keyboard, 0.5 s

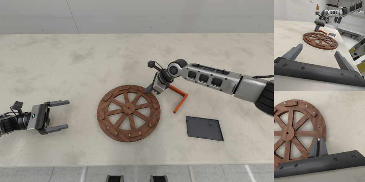R 59 509 391, -48 86 15, 31 1 95, 6. L -308 483 241, 96 11 27, 27 0 -96, 109. Base. Head 0 53. Camera 548, 0 80 60, 100 0 0

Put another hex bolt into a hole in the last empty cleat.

R> f2 s1 e3 x6
